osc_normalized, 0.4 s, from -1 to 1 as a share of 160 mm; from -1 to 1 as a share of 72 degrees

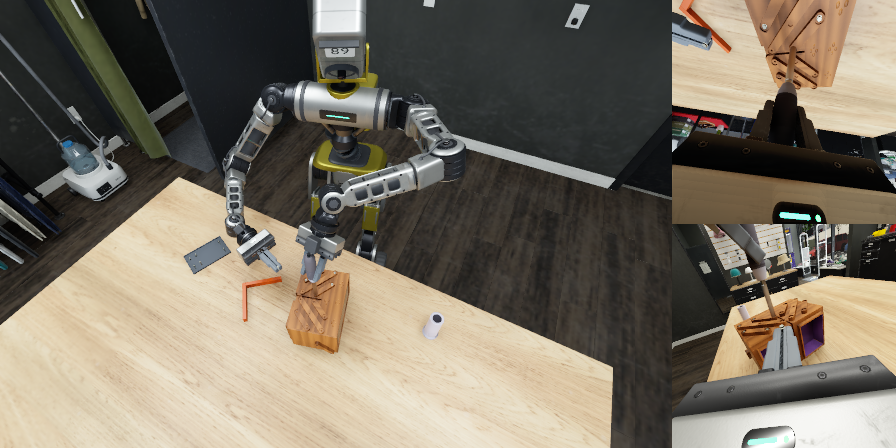R 533 -87 170, 50 86 -8, 86 -50 0, 2. L 580 44 266, 52 -17 -84, 31 95 0, 29. Base. Camera 969 240 1000, -60 -18 -78, -25 97 -3

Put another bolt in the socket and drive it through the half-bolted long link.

[0.000, 0.000, 0.000, 0.000, 0.000, 0.000, 1.00, 0.003, -0.003, 0.012, 0.000, -0.001, 0.008, 0.65, 0.000, 0.000, 0.000]
